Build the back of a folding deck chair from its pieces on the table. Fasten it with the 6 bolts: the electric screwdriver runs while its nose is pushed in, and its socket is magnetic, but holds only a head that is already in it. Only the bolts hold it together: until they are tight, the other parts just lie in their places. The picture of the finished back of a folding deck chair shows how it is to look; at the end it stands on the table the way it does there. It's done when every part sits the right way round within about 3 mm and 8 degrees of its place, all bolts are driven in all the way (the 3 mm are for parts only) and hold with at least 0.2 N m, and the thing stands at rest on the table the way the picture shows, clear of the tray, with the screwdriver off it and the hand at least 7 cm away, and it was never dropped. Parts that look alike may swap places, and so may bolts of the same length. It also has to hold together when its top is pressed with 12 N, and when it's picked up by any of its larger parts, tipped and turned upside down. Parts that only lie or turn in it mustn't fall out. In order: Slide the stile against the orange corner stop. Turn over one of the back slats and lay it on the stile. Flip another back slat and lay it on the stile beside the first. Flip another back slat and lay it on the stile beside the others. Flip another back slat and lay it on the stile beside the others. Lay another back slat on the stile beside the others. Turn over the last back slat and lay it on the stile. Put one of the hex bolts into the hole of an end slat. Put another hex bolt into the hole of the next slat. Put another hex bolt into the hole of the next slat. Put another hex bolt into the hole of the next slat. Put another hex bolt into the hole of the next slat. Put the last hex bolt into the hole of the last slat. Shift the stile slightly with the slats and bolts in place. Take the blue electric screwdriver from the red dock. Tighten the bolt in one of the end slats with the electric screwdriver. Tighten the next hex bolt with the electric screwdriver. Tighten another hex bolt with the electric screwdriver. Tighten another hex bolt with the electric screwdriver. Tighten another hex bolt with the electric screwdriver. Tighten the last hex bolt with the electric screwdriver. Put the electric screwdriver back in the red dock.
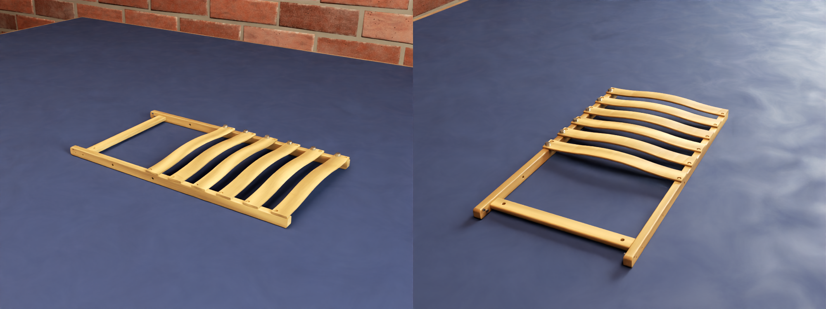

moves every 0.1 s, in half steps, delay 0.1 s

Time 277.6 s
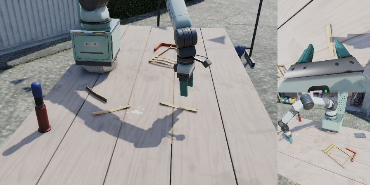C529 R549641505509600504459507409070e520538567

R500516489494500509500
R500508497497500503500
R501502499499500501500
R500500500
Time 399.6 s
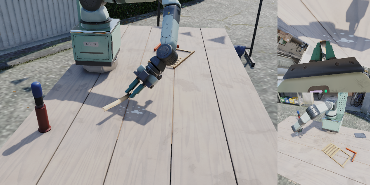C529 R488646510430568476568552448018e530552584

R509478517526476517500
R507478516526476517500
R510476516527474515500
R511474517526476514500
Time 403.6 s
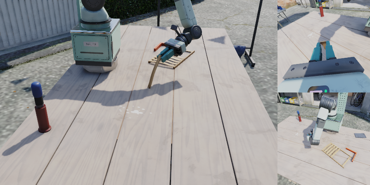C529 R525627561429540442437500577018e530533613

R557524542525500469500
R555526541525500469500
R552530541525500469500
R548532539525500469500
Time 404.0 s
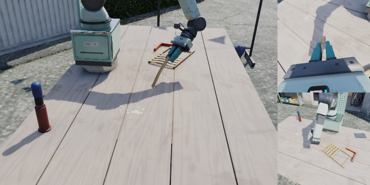C529 R537632570441565452437500577018e527527610

R544534535525500469500
R540536531525500469500
R537538528525500469500
R535538527525500469500
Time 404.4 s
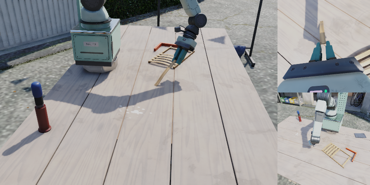C529 R547640577457583465437500577018e526524606

R534540525525500469500
R528544525525500469500
R527548524525500469500
R523546520524500470500
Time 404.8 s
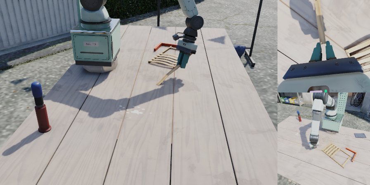C529 R554648583477596481437500577018e524523599

R518540515520500474500
R513530513517500480500
R506524508513500484500
R501518504508500489500
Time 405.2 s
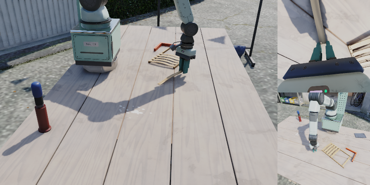C529 R558657586495600496437500577018e524525590

R500510503
hold
hold
hold
R500500500
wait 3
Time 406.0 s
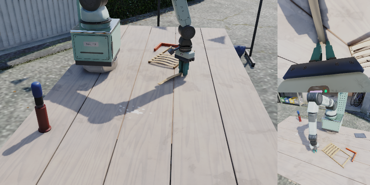C529 R558659587500600499437501577018e524526587

R500500500500500500516
R500502500
hold
hold
R493498493
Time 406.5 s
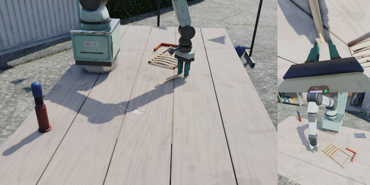C529 R558659587500600499437501577034e524526587

R474494480
R456494465
R443500455
R442506454
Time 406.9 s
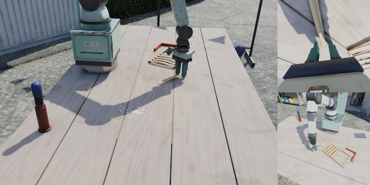C529 R553659583500600499437501577034e522524585

R442504454
R449502458
R459504465
R470506473501500501500
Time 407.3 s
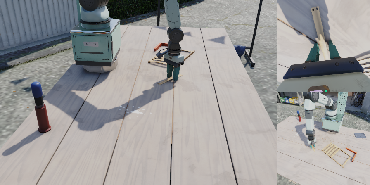C529 R541659574500600499437501577034e518522577

hold
hold
R497502500500500500496
hold
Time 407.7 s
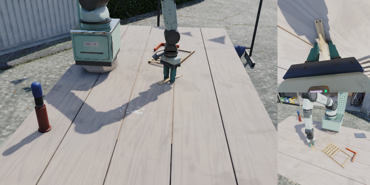C529 R538660570500600500437500577033e516522574

R499502499
R500502500499500501496
R500502500
R499502501500500500496
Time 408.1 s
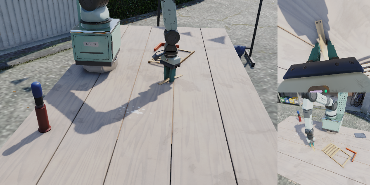C529 R538660570500600500437500577027e517522574

hold
R500502500500500500496
hold
R501502501500500500496
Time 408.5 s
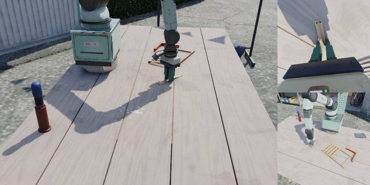C529 R537660570500600500437500577019e517522574

hold
R501502501500500500496
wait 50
R501500501
R500482506499492499500
R501460513496480496500
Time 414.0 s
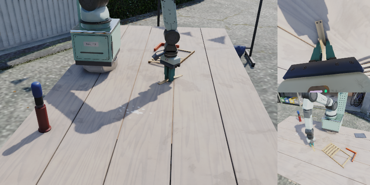C529 R538660570500600500437500577018e517522574

R503448531494466492500
R504452552491454492500
R510460572490448493500
R516470583491446494500
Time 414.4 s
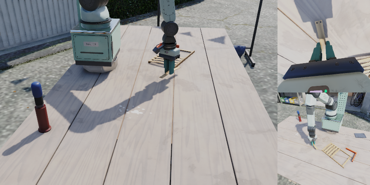C529 R538651577505600496421506561018e515513583

R520476593492444497500
R519480595490444499500
R522486600492444500500
R522492603493444501500
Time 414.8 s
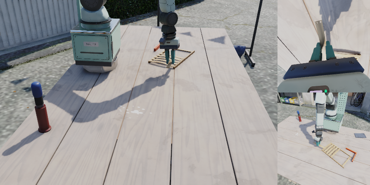C529 R542645595510599493404512525018e515508604

R522496600493444501500
R523498599494444503500
R523500596494446506500
R524502597496444507500
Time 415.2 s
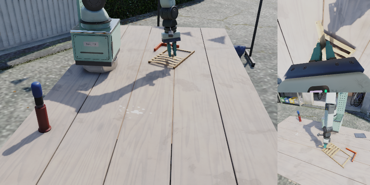C529 R546644616512599492402511483018e515508620

R526506596497444508500
R524512592500446508500
R523516588503444511500
R522518575503446511500
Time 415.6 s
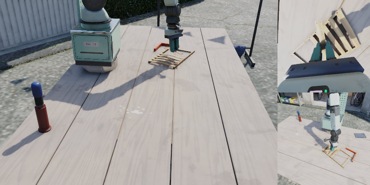C529 R551645637509599494416504445018e518512622

R517522562504450510500
R513528547506458508500
R510532527504470507500
R506530511504482504500
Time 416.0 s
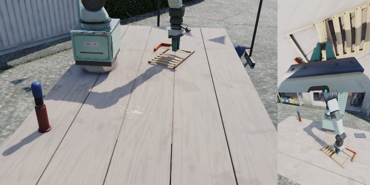C529 R555650650502600498441500419018e525522618

R503520503503492503500
hold
hold
hold
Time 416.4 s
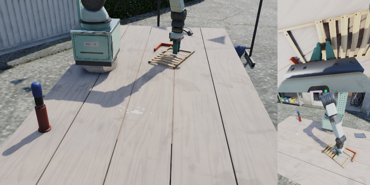C529 R556654652500600500448500415018e527528616

hold
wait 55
R499502499499498499500
R497502497
R497506497500498500500
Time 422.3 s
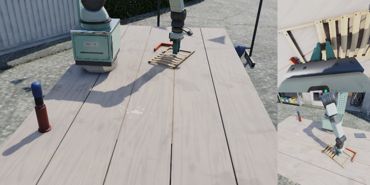C529 R555654651500600500449500414018e527527616

R497512497
R499514499
R500510500
hold
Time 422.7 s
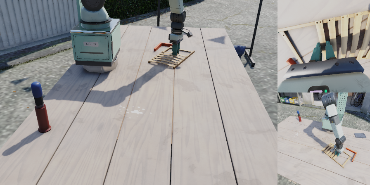C529 R555657651500600500449500414018e528529617

R501504499
hold
R503502500
R501502501
